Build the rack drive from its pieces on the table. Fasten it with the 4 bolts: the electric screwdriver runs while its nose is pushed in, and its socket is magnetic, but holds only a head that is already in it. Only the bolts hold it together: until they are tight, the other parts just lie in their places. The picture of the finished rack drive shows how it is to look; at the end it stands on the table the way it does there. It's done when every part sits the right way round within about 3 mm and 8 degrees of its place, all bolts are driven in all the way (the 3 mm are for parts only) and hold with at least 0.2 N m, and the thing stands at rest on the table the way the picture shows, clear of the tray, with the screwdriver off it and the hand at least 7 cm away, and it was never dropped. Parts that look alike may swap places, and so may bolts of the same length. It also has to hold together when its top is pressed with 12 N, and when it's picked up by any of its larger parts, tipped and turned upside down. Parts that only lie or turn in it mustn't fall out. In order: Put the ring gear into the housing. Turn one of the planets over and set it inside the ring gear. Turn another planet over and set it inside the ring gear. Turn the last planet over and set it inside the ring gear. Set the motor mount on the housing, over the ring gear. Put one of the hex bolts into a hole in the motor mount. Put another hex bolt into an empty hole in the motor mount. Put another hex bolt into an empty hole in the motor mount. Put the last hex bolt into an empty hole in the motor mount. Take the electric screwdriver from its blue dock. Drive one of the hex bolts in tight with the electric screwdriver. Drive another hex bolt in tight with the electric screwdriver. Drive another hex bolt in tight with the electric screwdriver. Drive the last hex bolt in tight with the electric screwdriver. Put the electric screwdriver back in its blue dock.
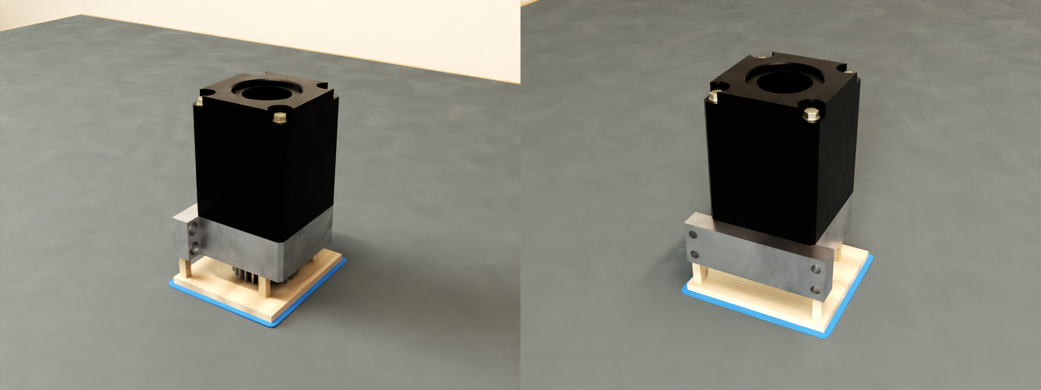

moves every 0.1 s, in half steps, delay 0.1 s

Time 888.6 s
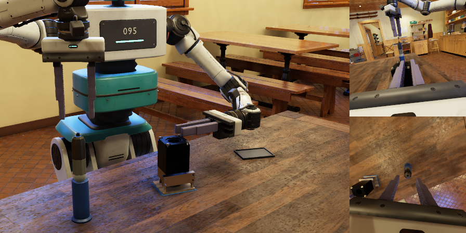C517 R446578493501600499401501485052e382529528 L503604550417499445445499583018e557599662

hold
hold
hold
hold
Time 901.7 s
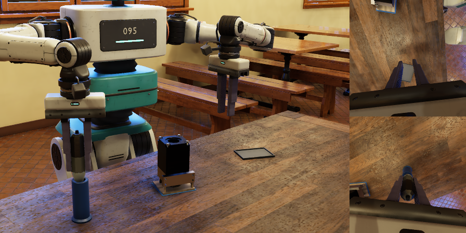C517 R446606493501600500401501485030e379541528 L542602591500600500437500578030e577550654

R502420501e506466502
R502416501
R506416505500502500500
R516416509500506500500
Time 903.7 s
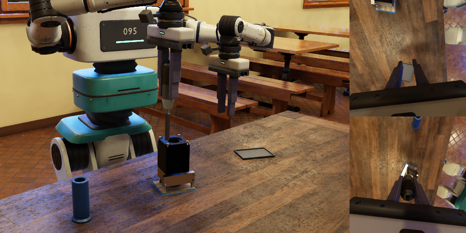C517 R497575531499600499437501578030e423520532 L542602591500600500437500578030e577550654

R499500502
hold
hold
hold
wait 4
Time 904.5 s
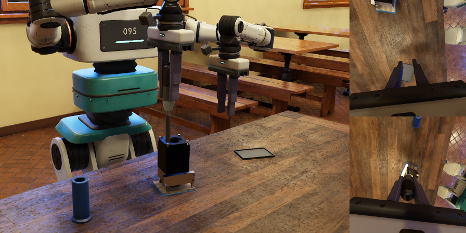C517 R497575531500600499437501578030e423520532 L542602591500600500437500578030e577550654

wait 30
R500500500
R500504500
R499506502
R499506502
R500504500
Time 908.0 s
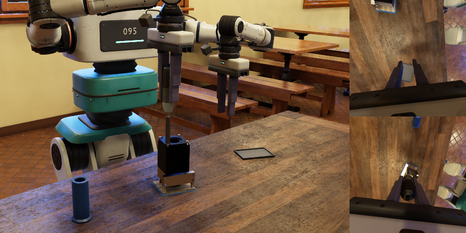C517 R497577531500600499437501578030e423520532 L542602591500600500437500578030e577550654

R500504500
R500506500
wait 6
R500508500
R500512500
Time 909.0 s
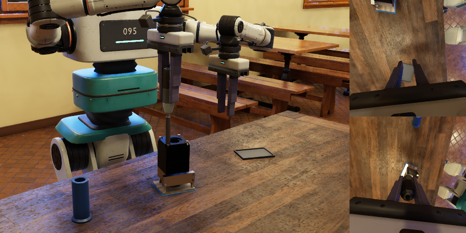C517 R497577531500600499437501578030e423521532 L542602591500600500437500578030e577550654

R500514500
R498514499
R498514499503500500500
R498510499 L500500500
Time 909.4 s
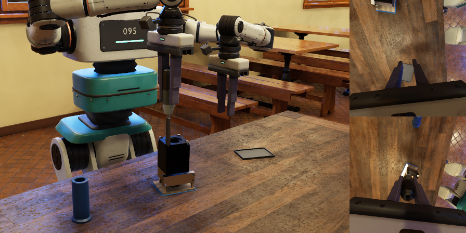C517 R497578531500600499437501578030e423521531 L542602591500600500437500578030e577550654

hold
hold
R502510501
hold
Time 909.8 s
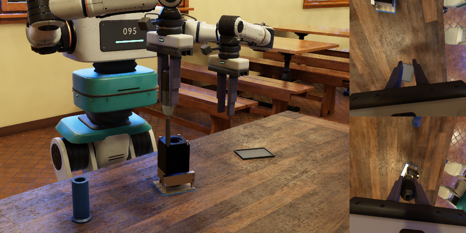C517 R497578531500600499437501578030e422522531 L542602591500600500437500578030e577550654

hold
R500510500
hold
R500510500
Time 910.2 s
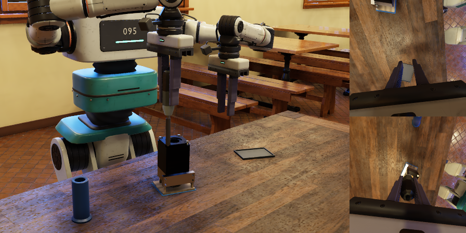C517 R497579531500600499437501578030e423522531 L542602591500600500437500578030e577550654

hold
hold
R500510500
hold
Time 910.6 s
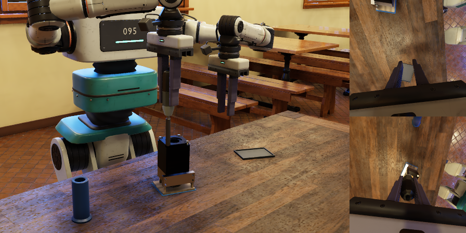C517 R497579531500600499437501578030e423522531 L542602591500600500437500578030e577550654

R502510501
hold
hold
R500510500
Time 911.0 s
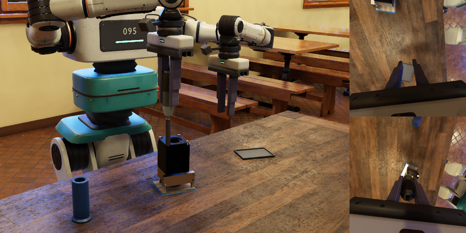C517 R497579531500600499437501578030e423522531 L542602591500600500437500578030e577550654

hold
hold
R502510501
R500512500
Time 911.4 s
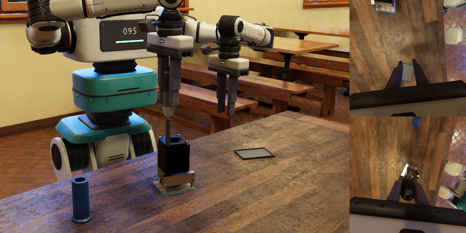C517 R497579531500600499437501578030e423522531 L542602591500600500437500578030e577550654

hold
hold
hold
hold
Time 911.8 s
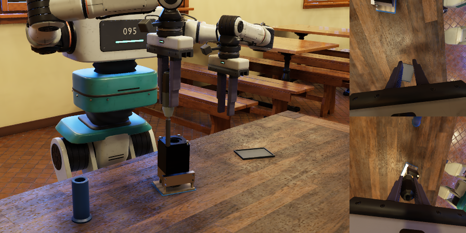C517 R497579531500600499437501578030e422522531 L542602591500600500437500578030e577550654

hold
hold
R502510501
hold
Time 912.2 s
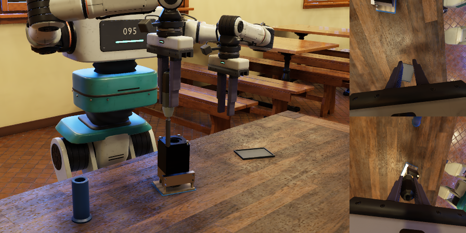C517 R497579531500600499437501578030e423522531 L542602591500600500437500578030e577550654

hold
R500512500
hold
hold
